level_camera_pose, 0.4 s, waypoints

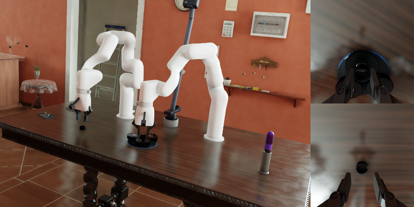R -392 571 1886, 0 100 0, -88 0 48, 48. L -15 571 1693, 0 100 1, -100 0 3, 34. Camera 649, 2 23 97, 100 -9 0
R402643722500600500412500548048 L496643673500600501400500503034

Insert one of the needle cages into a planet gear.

L496644673500600501400500498000
